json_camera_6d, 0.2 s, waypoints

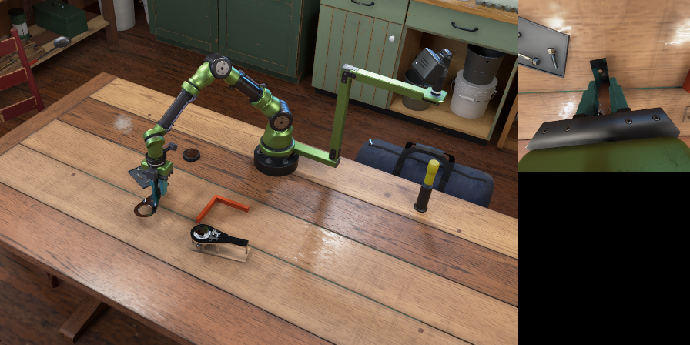R -343 58 1925, -3 76 65, 93 26 -26, 23. Camera 1348, 3 -76 -65
{"arm": {"position": [-0.343, 0.058, 1.925], "rotation": [0.362, -0.596, 0.717, 0.932, 0.258, -0.255], "gripper": 0.023}}

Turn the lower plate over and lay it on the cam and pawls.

{"arm": {"position": [-0.322, 0.049, 1.933], "rotation": [0.188, -0.634, 0.751, 0.982, 0.146, -0.122], "gripper": 0.000}}
